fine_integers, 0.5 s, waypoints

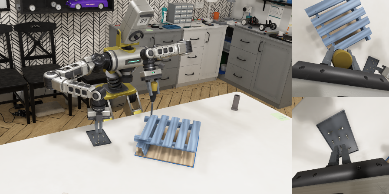R 363 -371 57, 0 0 -100, 39 92 0, 9. L 435 -79 242, 43 0 -90, 0 -100 0, 36. Base. Camera 1645 -1066 944, -72 55 -42, 58 81 7
36290,-37137,5738,6205,30774,47,946,43529,-7858,24162,30626,30,6852,3624,0,0,0

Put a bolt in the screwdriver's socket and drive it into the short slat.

36318,-37142,5714,6206,30782,41,973,43355,-7678,23570,30749,-17,6764,2628,-4,8,2
